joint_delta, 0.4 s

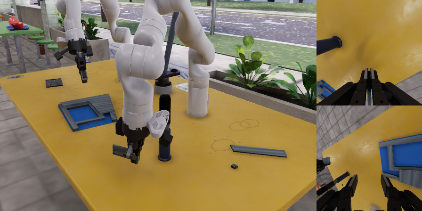R joints 38 35 5 82 -32 47 -34, 508 120 215, 8 47 -88, -29 -83 -47, 54. L joints -25 56 17 59 -23 83 -83, 565 582 102, -11 -28 -95, 80 55 -25, 5. Camera 914 1144 536, -56 -73 -39, -79 61 0

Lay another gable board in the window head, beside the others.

R499500499500499500501500 L539557483376441615339495
